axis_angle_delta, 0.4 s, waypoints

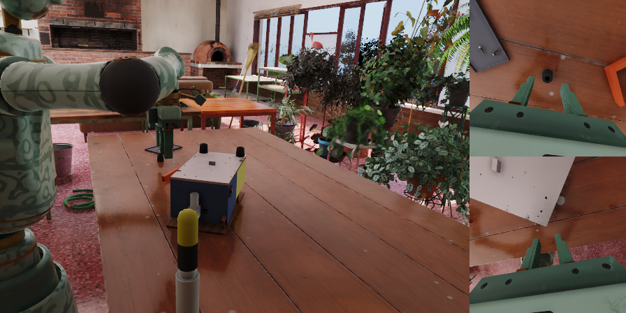R 428 -199 203, 0 0 -100, 0 -100 0, 30. L 527 348 68, 0 0 -100, 0 -100 0, 53. Base. Camera 237 -1055 459, 39 87 -29, 92 -39 4

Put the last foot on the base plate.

right position: 0.0 0.0 0.0
left position: -0.1 0.0 -4.3
